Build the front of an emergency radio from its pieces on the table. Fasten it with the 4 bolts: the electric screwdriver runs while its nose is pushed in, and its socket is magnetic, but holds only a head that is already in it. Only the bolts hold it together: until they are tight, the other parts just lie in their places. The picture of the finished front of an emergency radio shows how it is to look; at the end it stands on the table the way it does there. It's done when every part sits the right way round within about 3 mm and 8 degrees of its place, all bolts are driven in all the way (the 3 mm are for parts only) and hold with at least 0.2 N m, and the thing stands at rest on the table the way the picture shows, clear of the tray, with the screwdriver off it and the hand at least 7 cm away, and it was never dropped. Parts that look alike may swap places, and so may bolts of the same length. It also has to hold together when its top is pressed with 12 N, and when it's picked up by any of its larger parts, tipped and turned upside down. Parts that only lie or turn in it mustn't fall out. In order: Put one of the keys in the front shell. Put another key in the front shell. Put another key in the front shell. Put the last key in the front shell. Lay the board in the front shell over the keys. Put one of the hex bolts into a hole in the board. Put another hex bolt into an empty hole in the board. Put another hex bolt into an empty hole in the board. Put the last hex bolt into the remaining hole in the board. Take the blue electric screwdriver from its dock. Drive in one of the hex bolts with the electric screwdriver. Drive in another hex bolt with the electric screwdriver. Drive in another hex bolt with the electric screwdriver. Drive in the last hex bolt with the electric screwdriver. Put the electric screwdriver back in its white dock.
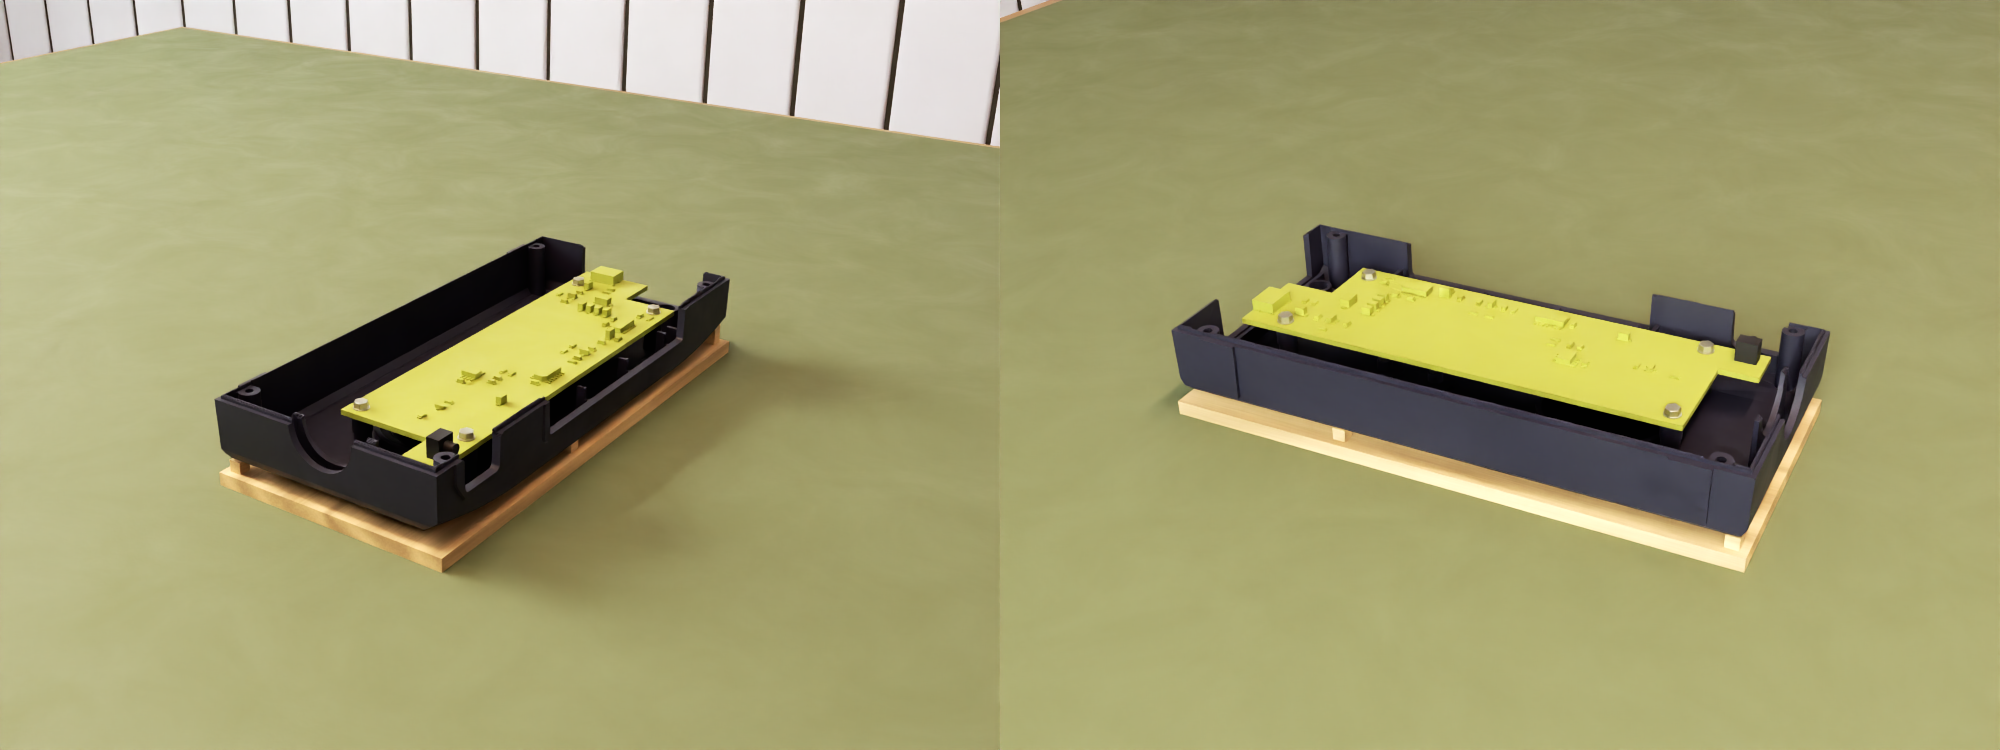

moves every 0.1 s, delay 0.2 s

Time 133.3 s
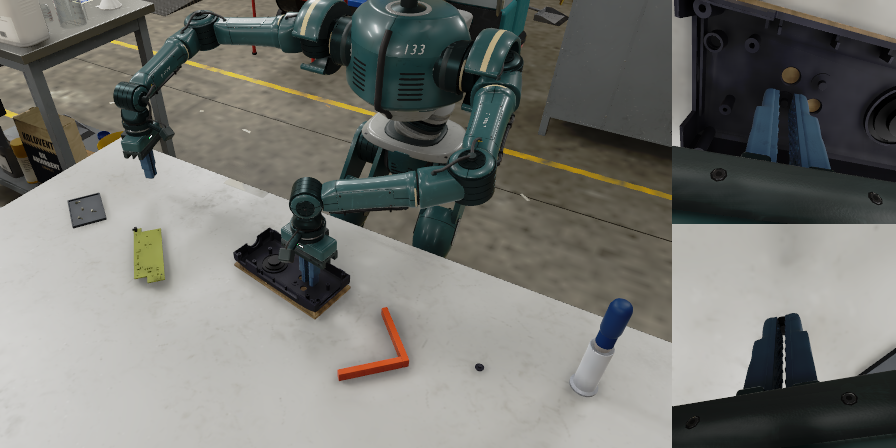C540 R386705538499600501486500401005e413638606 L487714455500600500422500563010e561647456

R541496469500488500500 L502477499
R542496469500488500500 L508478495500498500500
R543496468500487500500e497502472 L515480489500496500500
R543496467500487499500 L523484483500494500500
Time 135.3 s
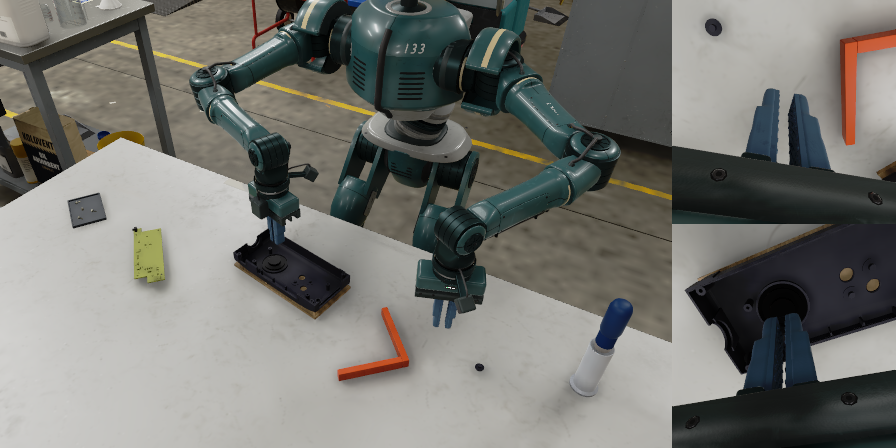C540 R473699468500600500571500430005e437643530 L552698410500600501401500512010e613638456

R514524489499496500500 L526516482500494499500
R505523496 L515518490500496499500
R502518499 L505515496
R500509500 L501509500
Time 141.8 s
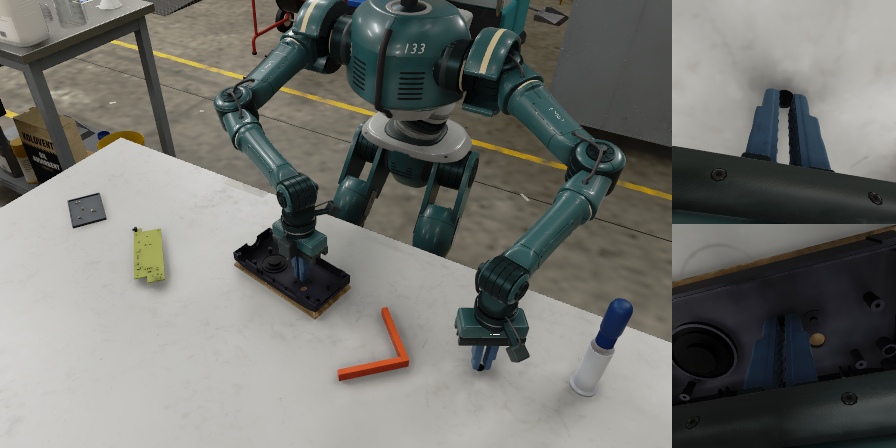C540 R482714460500600499577500437005e445650524 L566716403500600500400500500010e616644457

hold
hold
hold
hold
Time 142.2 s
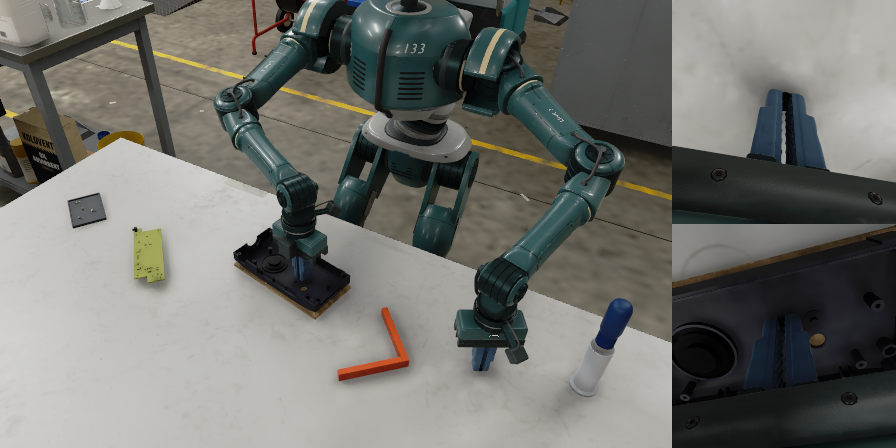C540 R482714460500600499577500437005e445650524 L566717403500600500400500500005e616644457

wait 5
Re499495499 Le501508501
hold
hold
hold
hold
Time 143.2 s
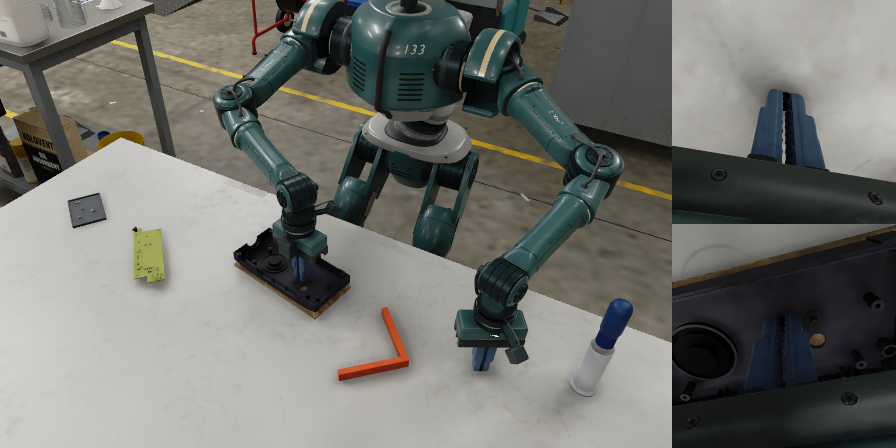C540 R482714460500600499577500437005e445649524 L566717403500600500400500500005e616646458

hold
hold
hold
hold
hold
hold
hold
hold
hold
hold
hold
hold
hold
hold
hold
hold
L500501500
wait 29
R500501500 L500499500
R500500500 L500493499
R499500500500500500514 L499485500
R499500500500500500505 L493479504500502500500
L485478509500503500500
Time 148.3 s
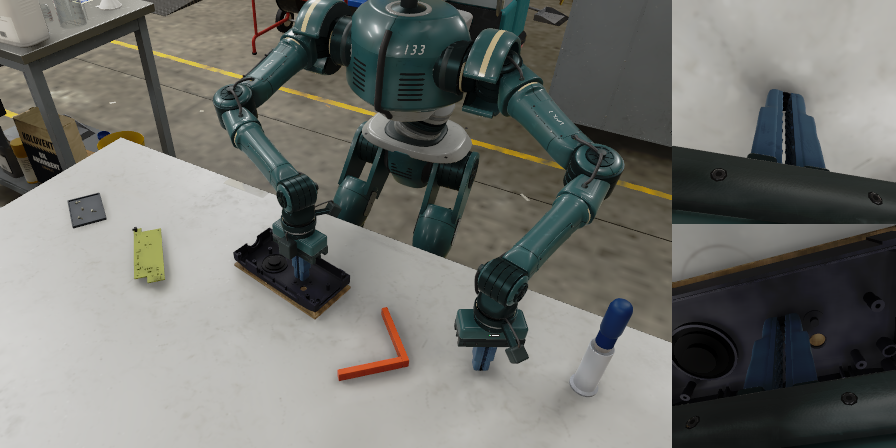C540 R482714460500600499577500437006e445649524 L566715403500600500400500500005e616645458

L477482513500505500500
R501498500 L470487516500507500500
R500491500 L466490519500508500500
R499483500 L463492521501509500500
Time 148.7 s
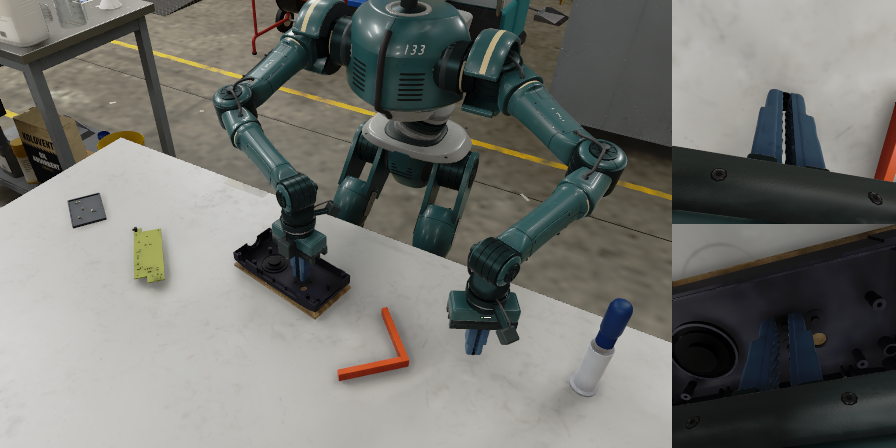C540 R481714460500600500577500436009e445649524 L559707408500600500400500505005e615643457

R499477500 L461493522501510500500
R498475501500501500500 L459494524500510500500
R491476502500507500500 L458495524500510500500
R482478504500513500540 L456496525500511501500
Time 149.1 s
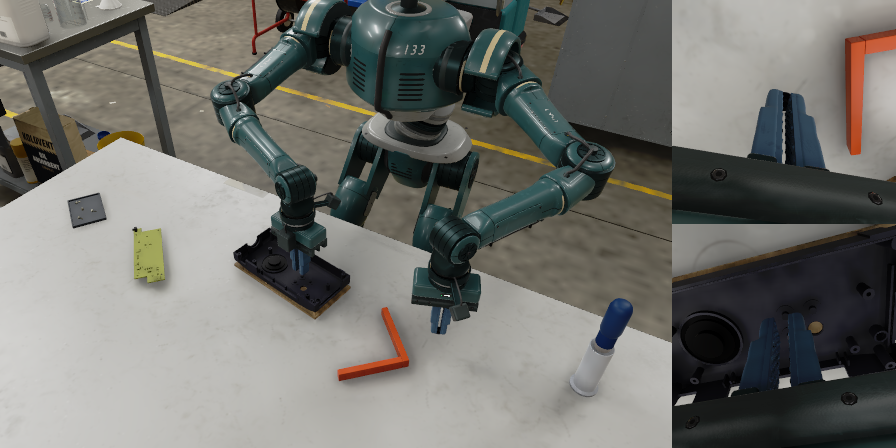C540 R481706460500600499577500436009e443644524 L543703417501600501402500519005e606643454

R471481506499520499540 L454496527500511501500
R463485507499526499540 L454496527500510500500
R456489508499531499540 L454495527500511500500
R452493509500534499540 L455494526500511500500
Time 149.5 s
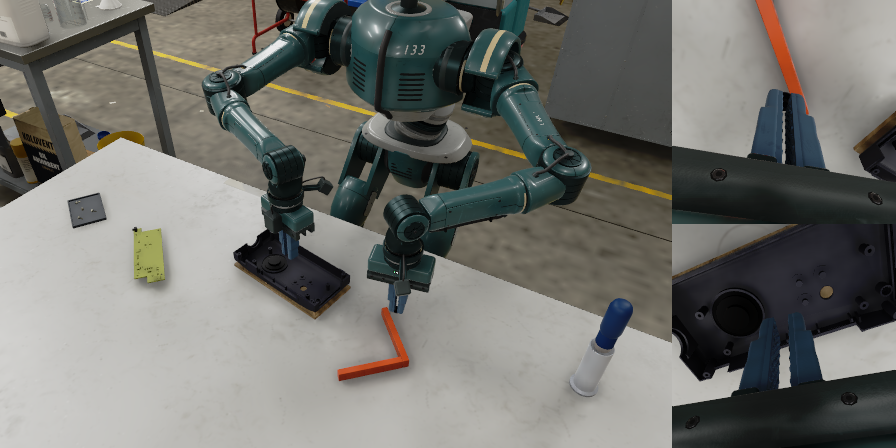C540 R472698462500600498561499421009e436641530 L524702428500600500406500534005e593644452

R449495510500537499540 L456495525500510500500
R447495511499538498540 L457496524500510500500
R447496511499537498540 L459498523500510501500
R447497511499538498539 L461500523500510501500
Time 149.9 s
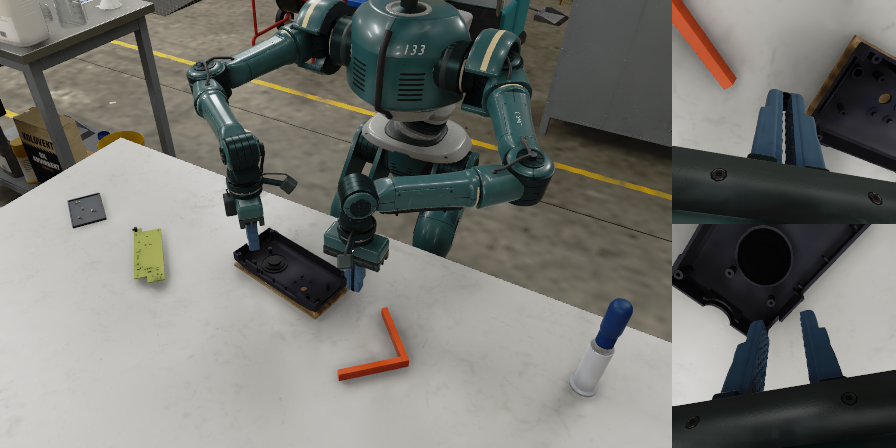C540 R452694466501600498513497401036e427640540 L505699439501600500412500548005e577643452

R446497510499538498500 L462505521500509500500
R445497510499537498500 L466511518500508500500
R446498511500537498500 L477518512500506500500
R446499511500538498500 L488524507
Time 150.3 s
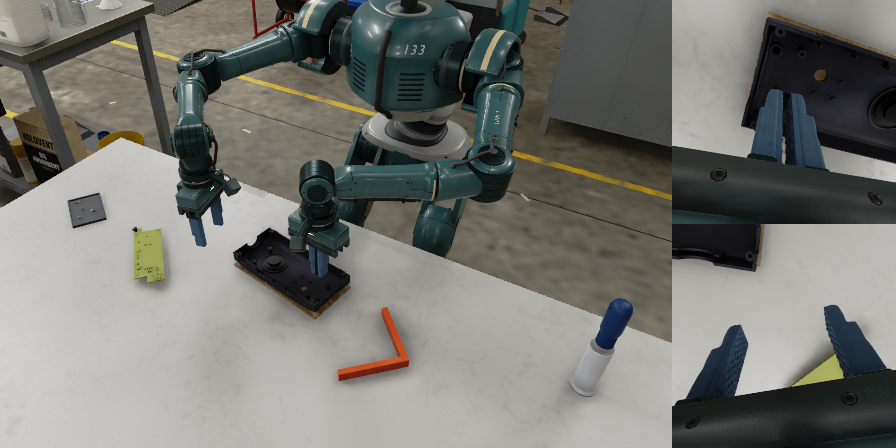C540 R429693471502600495459496409072e421639549 L488700449501600500420500560005e561644456

R450501510500536498500 L496522502500501501500
R453504509500533498500 L499517501
R459510508499529498500 L500509499
R468515506499523499500
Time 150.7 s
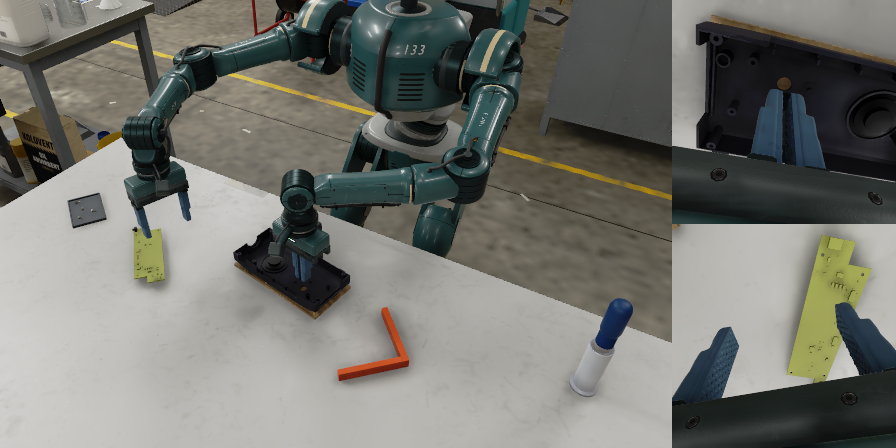C540 R407693475503600494417499444080e419639553 L483709451500600500423500564005e558648458

R480517504500514499500 L500500500
R493514500500505500500
R499508499 L501500500
hold
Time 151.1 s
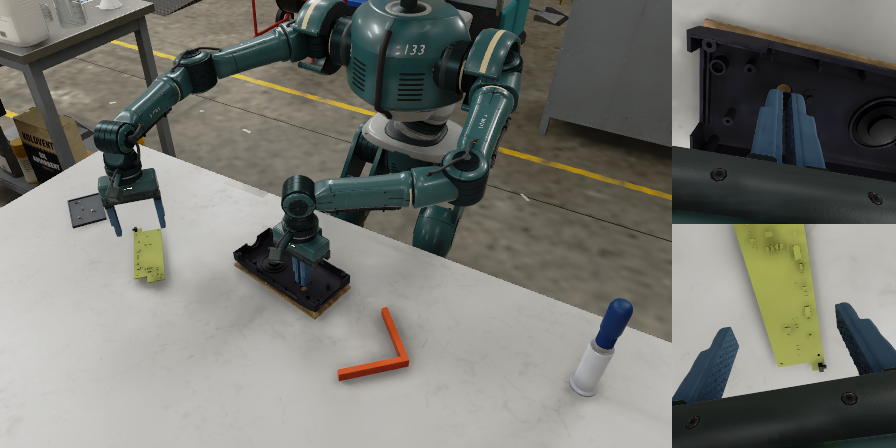C540 R396699478504600492405501470080e419642552 L483711451500600500423500564005e558649458

hold
hold
R500500500
hold
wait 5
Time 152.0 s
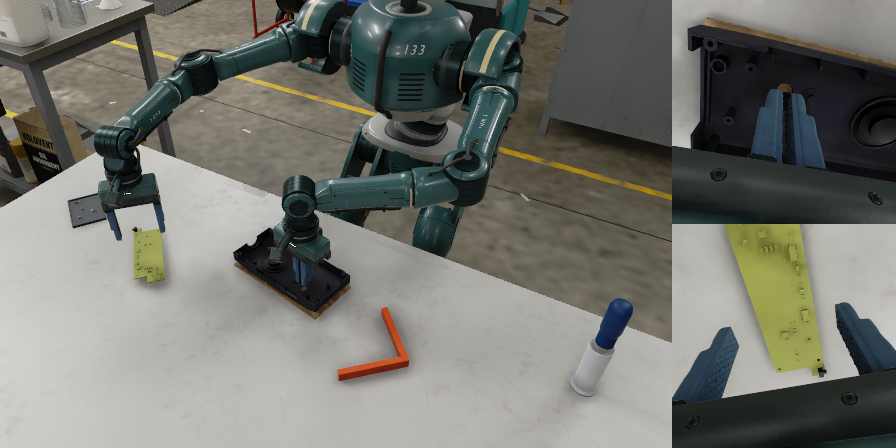C540 R396700477503600492405500470080e419642552 L483711451500600500423500564005e558649458

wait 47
R500502500 L500502500
R501508500 L499507500
R501515499 L499511500
R501521498 L500511499
R501524498 L500508500
R501524499500499500500
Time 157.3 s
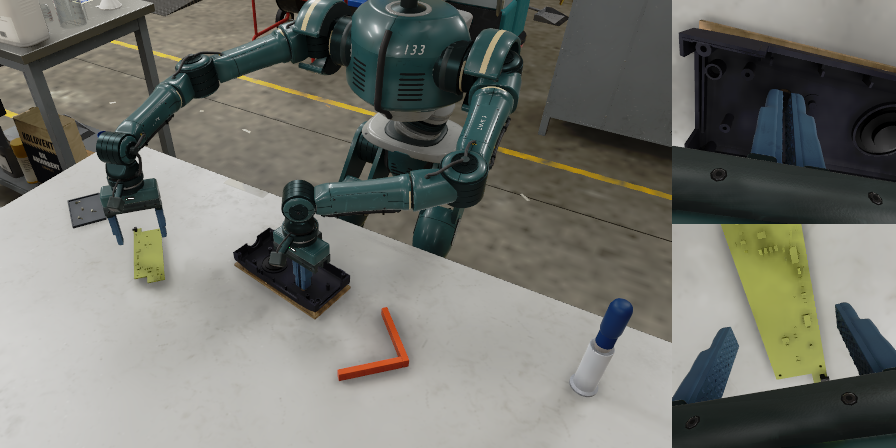C540 R396706477503600492405500470080e420644551 L483714451500600500423500564005e558650459

R501520499
R501515499
R501509499
hold
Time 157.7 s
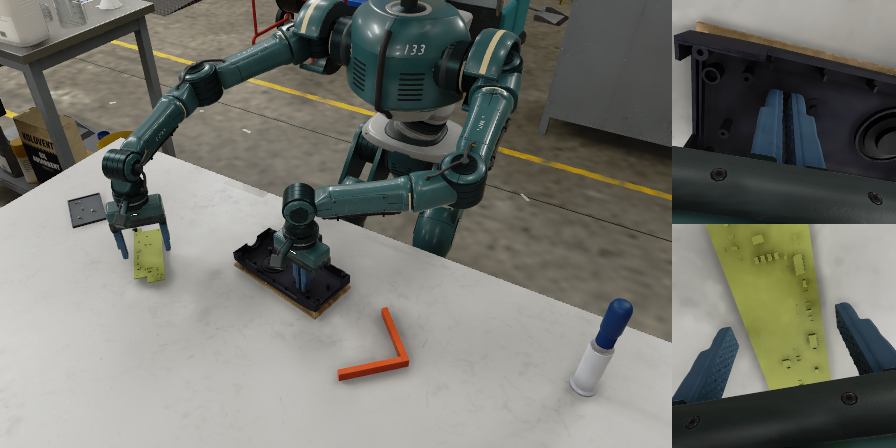C540 R397714476503600492405501469080e422648550 L483715451500600500423500564005e558651459

R499501500500500500474
hold
R500500500
hold
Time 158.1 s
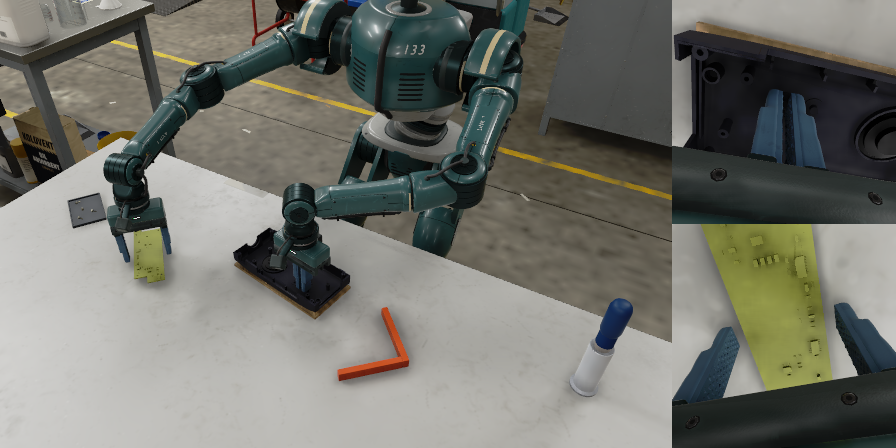C540 R396715477503600492405501469069e422649549 L483715451500600500423500564005e558651459

hold
hold
hold
R500500500500500500504
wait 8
Le499491499
hold
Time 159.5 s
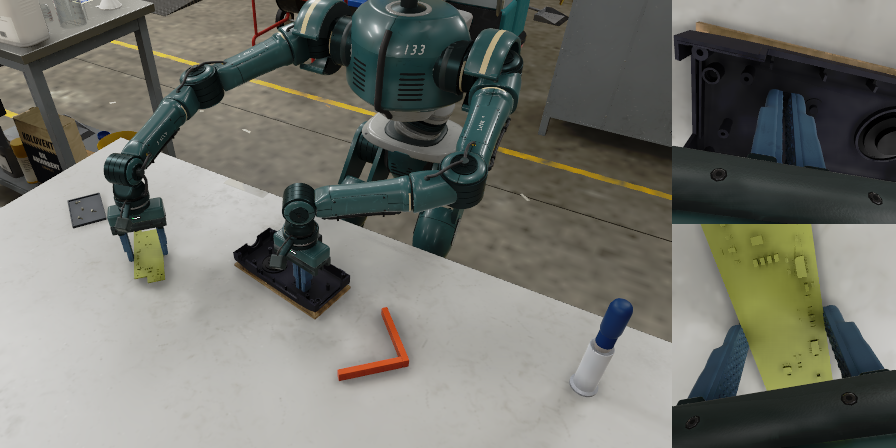C540 R397715477503600492405501469061e422649550 L483715451500600500423500564005e558651459

hold
hold
hold
hold
